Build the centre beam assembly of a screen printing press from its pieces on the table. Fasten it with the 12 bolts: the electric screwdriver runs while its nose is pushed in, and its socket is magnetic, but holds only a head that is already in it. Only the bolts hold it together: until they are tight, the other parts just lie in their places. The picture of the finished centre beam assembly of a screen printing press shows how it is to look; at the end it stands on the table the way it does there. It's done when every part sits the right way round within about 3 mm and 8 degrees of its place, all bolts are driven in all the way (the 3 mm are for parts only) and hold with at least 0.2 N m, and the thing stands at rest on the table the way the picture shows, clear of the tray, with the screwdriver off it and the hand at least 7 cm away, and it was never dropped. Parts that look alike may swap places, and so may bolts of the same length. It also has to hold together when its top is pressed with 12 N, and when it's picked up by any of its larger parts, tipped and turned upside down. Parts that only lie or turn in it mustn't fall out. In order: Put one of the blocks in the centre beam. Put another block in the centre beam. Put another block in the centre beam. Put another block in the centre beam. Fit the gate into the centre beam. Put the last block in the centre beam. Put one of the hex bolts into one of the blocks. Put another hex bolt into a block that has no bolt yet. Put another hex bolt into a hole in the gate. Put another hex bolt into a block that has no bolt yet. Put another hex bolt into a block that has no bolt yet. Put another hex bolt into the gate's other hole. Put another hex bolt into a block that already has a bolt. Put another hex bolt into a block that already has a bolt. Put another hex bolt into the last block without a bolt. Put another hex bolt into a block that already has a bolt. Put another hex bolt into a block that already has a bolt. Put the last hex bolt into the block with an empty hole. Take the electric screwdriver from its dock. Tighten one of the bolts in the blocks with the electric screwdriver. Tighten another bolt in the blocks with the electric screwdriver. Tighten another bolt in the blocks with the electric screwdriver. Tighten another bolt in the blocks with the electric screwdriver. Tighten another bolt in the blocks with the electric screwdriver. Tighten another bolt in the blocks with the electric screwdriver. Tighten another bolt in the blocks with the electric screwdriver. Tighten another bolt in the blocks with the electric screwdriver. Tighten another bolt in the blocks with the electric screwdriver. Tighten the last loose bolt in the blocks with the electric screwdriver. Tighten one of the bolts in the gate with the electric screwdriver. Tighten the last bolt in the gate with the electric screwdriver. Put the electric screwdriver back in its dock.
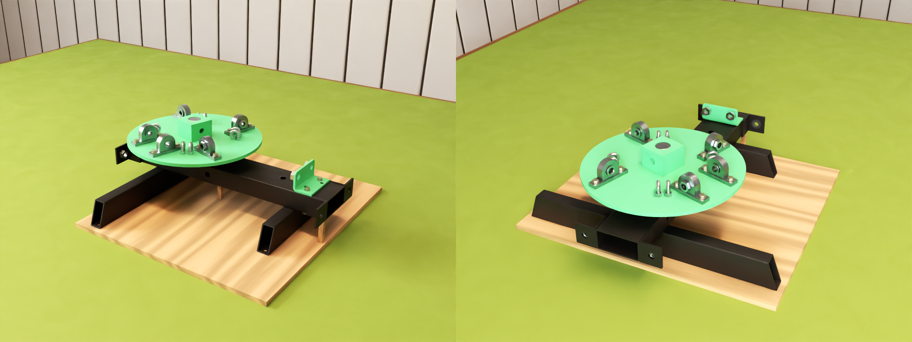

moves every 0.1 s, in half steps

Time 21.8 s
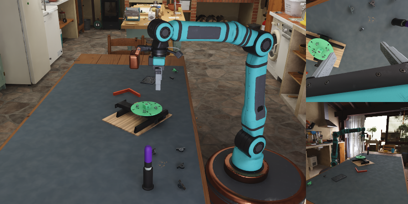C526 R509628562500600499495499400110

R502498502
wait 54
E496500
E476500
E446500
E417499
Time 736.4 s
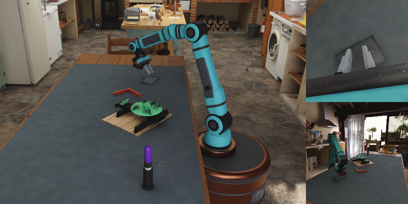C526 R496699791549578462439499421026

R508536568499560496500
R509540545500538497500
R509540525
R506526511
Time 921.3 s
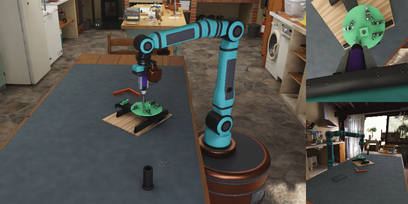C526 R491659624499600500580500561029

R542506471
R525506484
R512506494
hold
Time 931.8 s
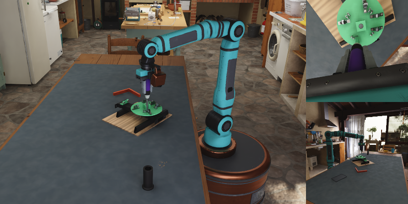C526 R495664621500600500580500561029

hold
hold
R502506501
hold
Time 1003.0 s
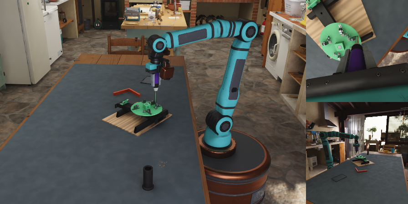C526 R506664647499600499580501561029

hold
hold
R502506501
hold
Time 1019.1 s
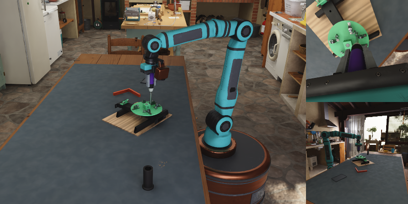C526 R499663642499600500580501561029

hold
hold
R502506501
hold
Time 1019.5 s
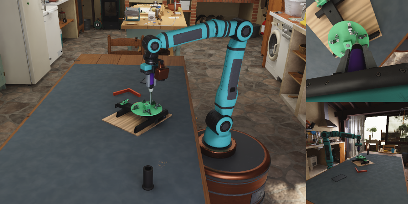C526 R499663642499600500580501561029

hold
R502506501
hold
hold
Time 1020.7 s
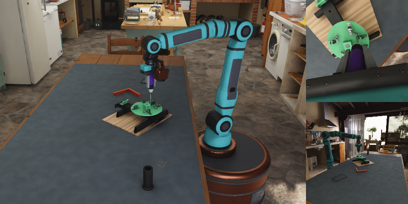C526 R499664642500600500580500561029

hold
R502508501
R502506501
hold
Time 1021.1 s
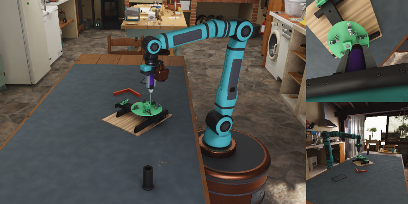C526 R499665642499600500580500561029

R502506501
hold
hold
hold
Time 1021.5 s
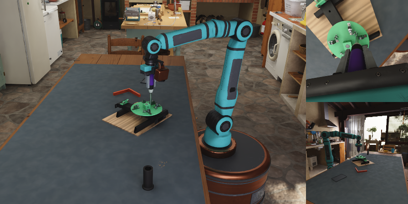C526 R499665642500600500580500561029

R503508500
hold
hold
hold
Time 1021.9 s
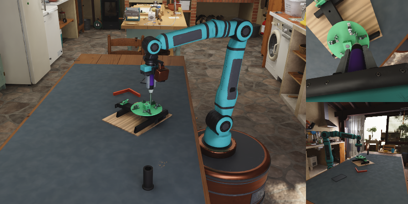C526 R499665642499600500580500561029

hold
R502506501
hold
hold
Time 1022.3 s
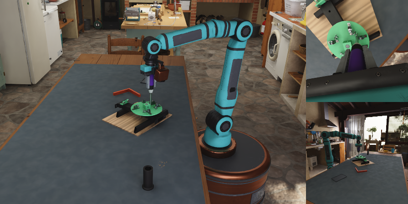C526 R499665642499600500580500561029

R502506501
hold
hold
hold
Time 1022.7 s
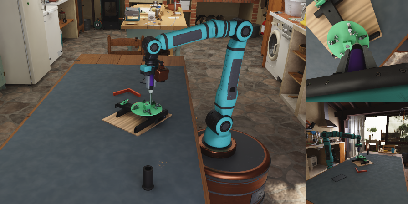C526 R499665642500600500580500561029

hold
hold
hold
hold
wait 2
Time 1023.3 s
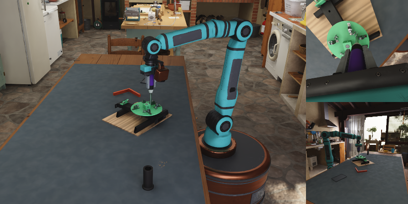C526 R499665642500600500580500561029

hold
hold
hold
hold
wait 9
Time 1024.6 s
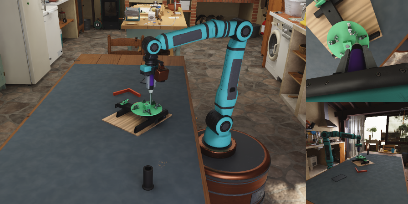C526 R499665642500600500580500561029

hold
hold
hold
hold
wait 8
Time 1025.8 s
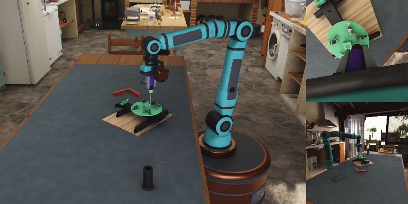C526 R499665642500600500580500561029

hold
hold
hold
hold
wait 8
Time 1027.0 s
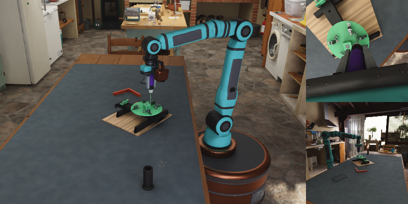C526 R499665642500600500580500561029

hold
hold
hold
hold
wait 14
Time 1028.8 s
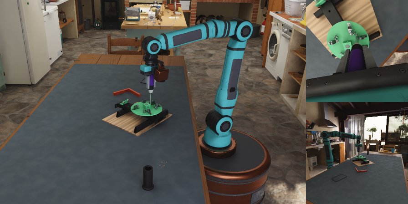C526 R499665642500600500580500561029

hold
hold
R503498502
R503488502
R503478502
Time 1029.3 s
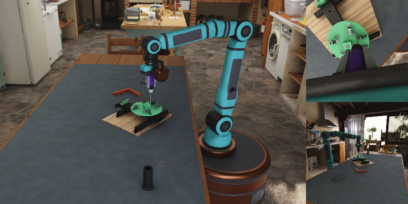C526 R499664642500600500580500561029

R502470501
R492464504
R477466508
R466482509
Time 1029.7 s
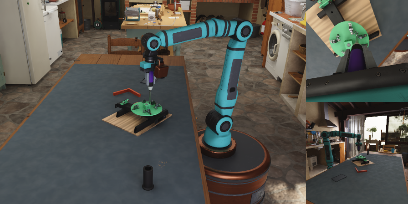C526 R498660643499600500580501561029

R464498508
R472506504
R486508502
R494504501
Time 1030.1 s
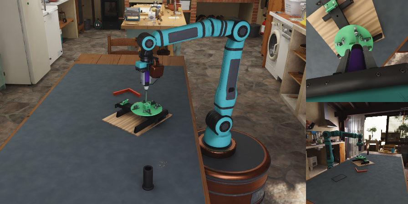C526 R492661644500600500580500561029

hold
R502500501
hold
hold
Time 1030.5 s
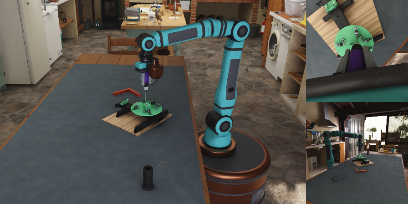C526 R492661644499600500580500561029

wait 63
R500500500
R500502500
R500504500
hold
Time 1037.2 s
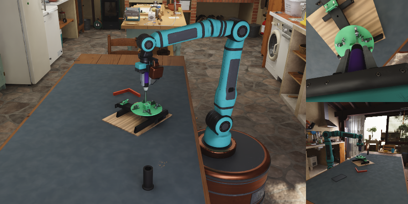C526 R492662643500600500580500561029

R503500500
R504500501
R506500502
R506498502
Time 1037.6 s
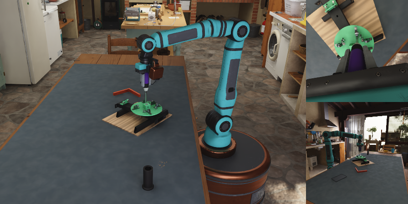C526 R492663643500600500580500561029

hold
R504496501
hold
R502496501
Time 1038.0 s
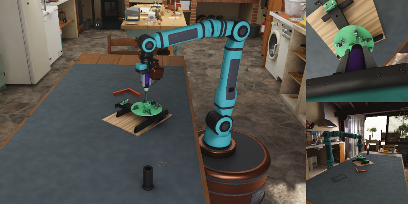C526 R492663644499600500580500561029

hold
hold
hold
hold
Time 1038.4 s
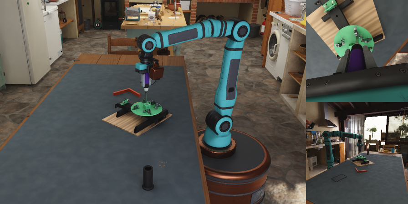C526 R492663644500600500580500561029

hold
hold
hold
R500500500
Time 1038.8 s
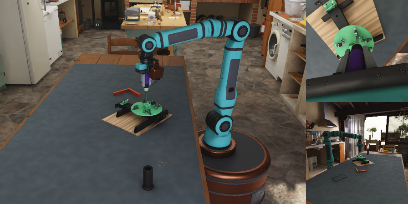C526 R492663644499600500580500561029

R500504500
R500506500
R502508501
hold
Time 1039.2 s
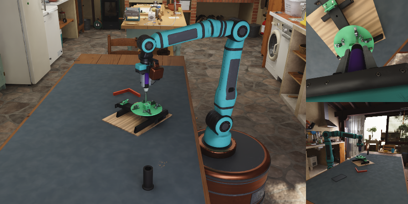C526 R492664643500600500580500561029

hold
hold
R503506500
hold
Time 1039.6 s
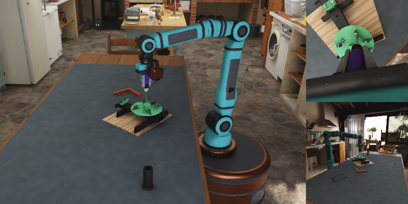C526 R492664644500600500580500561029

hold
R502506501
hold
R500506500
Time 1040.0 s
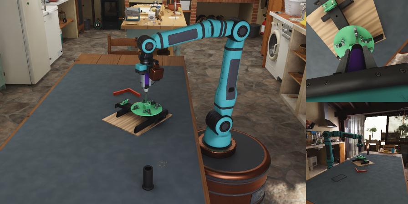C526 R492664644499600500580500561029

hold
R503506500
R503508500
hold
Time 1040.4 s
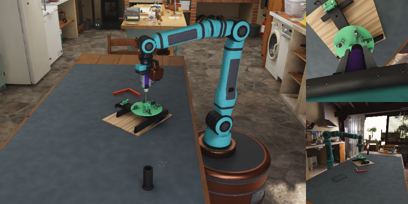C526 R492664643500600500580500561029

hold
hold
hold
R502506501
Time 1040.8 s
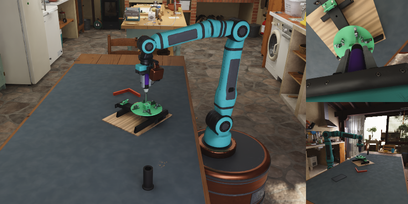C526 R492665643499600500580500561029

hold
R502508501
hold
hold
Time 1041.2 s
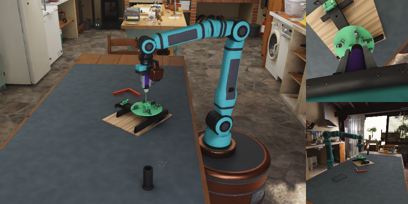C526 R492665644500600500580500561029

hold
hold
hold
R503508500
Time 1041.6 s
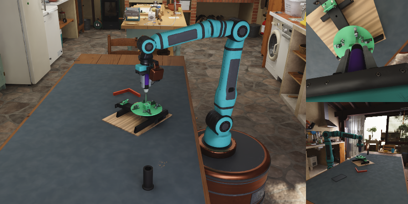C526 R492665644500600500580500561029

hold
hold
hold
hold
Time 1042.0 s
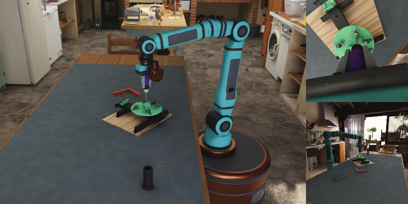C526 R492665643499600500580500561029

hold
R502508501
hold
hold
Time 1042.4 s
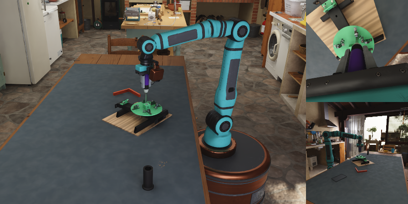C526 R492665644499600500579500561029

hold
hold
hold
hold
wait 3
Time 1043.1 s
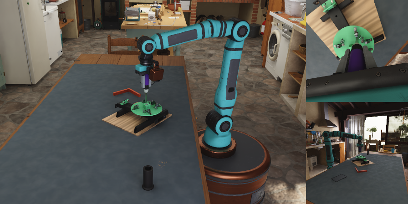C526 R492665644500600500580500561029

hold
hold
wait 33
R503500500
R503488500
